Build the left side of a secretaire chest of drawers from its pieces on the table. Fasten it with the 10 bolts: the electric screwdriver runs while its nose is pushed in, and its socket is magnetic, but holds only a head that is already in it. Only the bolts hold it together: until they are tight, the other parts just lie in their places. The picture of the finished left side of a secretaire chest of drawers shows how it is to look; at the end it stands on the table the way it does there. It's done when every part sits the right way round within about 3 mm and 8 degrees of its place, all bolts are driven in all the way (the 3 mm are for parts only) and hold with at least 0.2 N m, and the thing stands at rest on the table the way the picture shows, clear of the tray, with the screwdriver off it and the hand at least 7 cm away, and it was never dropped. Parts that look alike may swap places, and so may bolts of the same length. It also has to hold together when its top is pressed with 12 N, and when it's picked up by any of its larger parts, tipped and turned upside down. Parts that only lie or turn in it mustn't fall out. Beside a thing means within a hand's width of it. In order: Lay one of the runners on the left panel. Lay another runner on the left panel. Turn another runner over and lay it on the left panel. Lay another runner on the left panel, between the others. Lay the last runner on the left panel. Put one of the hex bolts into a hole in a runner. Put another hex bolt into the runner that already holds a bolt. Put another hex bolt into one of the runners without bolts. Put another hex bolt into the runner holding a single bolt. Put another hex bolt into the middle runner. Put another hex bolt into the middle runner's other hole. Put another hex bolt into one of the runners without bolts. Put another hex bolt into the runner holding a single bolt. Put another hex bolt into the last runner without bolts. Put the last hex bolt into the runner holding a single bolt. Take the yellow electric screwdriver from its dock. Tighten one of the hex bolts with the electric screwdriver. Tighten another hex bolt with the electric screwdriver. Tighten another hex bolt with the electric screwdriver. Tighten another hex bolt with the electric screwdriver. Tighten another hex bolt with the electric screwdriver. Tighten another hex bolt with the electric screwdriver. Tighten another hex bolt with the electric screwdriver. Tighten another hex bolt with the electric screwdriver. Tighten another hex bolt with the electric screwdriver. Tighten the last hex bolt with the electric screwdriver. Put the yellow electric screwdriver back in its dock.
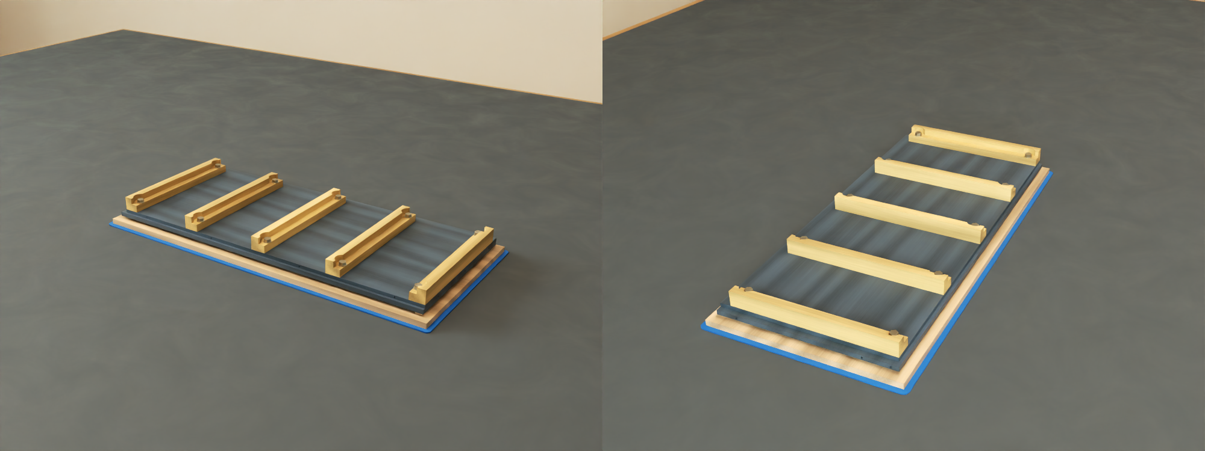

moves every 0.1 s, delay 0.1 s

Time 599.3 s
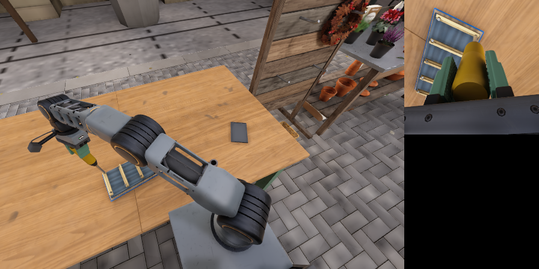C553 R383639332490596475407500537036e463582307

hold
hold
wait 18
R500500500
hold
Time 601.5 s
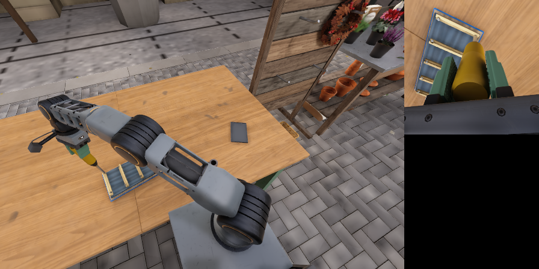C553 R383639332490596475407500537036e463582307

R500501500
R501501500
R501502500
R501502500
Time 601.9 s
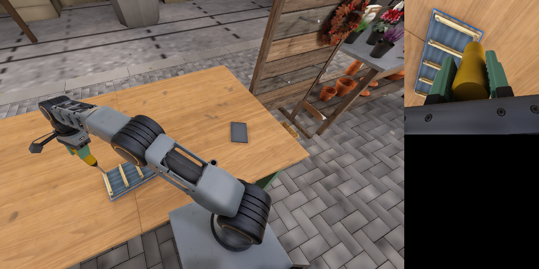C553 R383640332490596475407500537036e463582307

R500504500
R500505500
R500505500
R501505500
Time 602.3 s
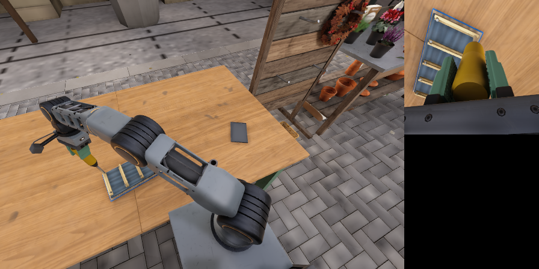C553 R382641332490596475407500537036e463582307

hold
hold
R500503500
hold
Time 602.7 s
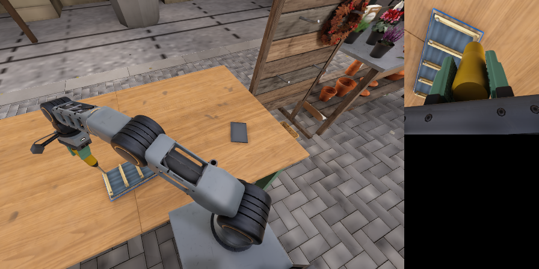C553 R382641332490596475407500537036e463582307

hold
R500503500
R500504500
hold
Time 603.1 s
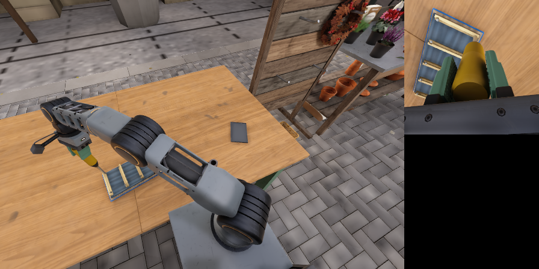C553 R382641332490596475407500537036e463582307

hold
hold
R500504500
hold
